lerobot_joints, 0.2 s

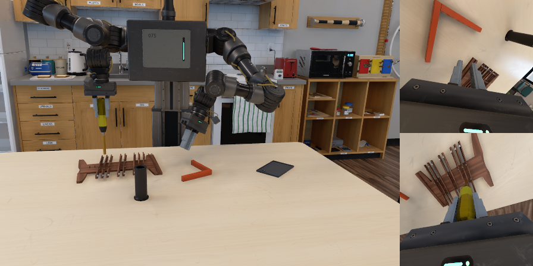R joints 110 30 -118 125 -66 5 -3, 434 -211 221, 0 1 -100, 7 -100 -1, 29. L joints 49 32 -67 126 -81 -47 29, 435 108 102, 36 -34 -87, 62 -60 50, 18. Torso joints 770. Base. Camera 1677 187 503, -96 -2 -27, -3 100 2
{"right_j1.pos": 110.4, "right_j2.pos": 30.1, "right_j3.pos": -118.3, "right_j4.pos": 124.9, "right_j5.pos": -65.5, "right_j6.pos": 4.7, "right_j7.pos": -2.6, "right_grip.pos": 26, "left_j1.pos": 49.4, "left_j2.pos": 32.1, "left_j3.pos": -67.0, "left_j4.pos": 125.8, "left_j5.pos": -80.6, "left_j6.pos": -46.8, "left_j7.pos": 29.3, "left_grip.pos": 16, "t1.pos": 769.8, "forward.pos": 0.0, "left.pos": 0.0, "turn_left.pos": 0.0}

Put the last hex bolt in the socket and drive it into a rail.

{"right_j1.pos": 110.6, "right_j2.pos": 26.8, "right_j3.pos": -117.1, "right_j4.pos": 121.3, "right_j5.pos": -65.7, "right_j6.pos": 7.0, "right_j7.pos": -0.4, "right_grip.pos": 0, "left_j1.pos": 56.2, "left_j2.pos": 39.0, "left_j3.pos": -74.4, "left_j4.pos": 125.6, "left_j5.pos": -76.0, "left_j6.pos": -38.9, "left_j7.pos": 44.7, "left_grip.pos": 16, "t1.pos": 770.8, "forward.pos": -0.2, "left.pos": 0.1, "turn_left.pos": 0.0}
